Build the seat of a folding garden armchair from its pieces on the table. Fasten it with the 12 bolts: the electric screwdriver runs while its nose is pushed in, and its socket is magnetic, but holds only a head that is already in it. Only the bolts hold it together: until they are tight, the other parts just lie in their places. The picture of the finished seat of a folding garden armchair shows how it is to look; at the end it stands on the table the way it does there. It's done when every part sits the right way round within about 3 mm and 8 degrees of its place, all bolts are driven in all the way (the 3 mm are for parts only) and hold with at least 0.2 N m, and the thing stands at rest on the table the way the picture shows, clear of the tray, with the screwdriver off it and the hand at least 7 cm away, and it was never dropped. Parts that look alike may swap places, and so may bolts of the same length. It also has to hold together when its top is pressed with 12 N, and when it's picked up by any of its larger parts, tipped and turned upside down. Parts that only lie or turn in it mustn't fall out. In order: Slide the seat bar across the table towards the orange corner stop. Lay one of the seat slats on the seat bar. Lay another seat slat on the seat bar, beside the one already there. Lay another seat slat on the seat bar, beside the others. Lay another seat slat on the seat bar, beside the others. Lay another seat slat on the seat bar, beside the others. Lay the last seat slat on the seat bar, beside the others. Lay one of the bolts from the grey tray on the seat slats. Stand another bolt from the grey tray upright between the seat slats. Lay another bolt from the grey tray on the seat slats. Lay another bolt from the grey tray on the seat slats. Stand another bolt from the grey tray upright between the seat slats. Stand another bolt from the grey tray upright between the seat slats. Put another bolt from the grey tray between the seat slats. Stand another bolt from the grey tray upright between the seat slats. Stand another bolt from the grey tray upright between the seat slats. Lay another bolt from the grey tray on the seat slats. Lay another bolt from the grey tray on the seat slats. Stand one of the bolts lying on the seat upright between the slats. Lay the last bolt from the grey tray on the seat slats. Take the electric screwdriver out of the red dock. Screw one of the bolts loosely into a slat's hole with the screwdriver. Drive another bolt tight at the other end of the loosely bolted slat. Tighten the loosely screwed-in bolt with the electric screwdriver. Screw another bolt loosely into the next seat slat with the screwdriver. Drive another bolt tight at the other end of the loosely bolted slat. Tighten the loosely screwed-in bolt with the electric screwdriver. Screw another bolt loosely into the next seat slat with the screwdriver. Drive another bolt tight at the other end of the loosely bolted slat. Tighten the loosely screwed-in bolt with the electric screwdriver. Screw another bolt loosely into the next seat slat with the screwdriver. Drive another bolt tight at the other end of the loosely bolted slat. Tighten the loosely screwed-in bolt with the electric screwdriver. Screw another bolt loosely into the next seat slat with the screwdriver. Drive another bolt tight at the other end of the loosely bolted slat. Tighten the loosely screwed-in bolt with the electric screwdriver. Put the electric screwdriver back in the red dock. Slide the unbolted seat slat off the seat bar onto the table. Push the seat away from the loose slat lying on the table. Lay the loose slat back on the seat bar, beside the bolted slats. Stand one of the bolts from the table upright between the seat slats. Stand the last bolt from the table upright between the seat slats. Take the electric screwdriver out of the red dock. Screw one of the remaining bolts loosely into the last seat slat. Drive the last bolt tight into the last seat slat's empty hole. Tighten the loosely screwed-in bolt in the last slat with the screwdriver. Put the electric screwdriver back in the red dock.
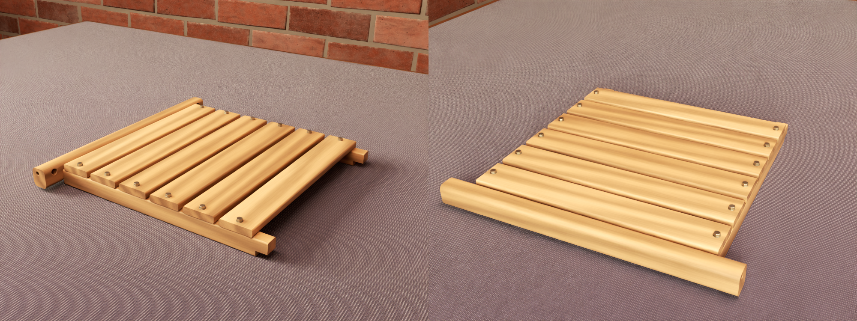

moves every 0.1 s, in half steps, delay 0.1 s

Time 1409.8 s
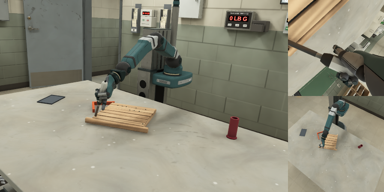C517 R450588523410526464543534417000t564596579i521532568m504534561e525530636

R514498484518490506500
R508480498504498500500
R502466516486506494500
R500462534476514488500
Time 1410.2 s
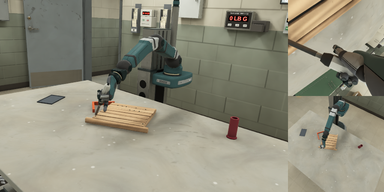C517 R452587521411526462546541421000t565596579i521532568m504534561e526531635

R508468550474514486500
R520472560476512486500
R536482566482508488500
R546492570486506490500
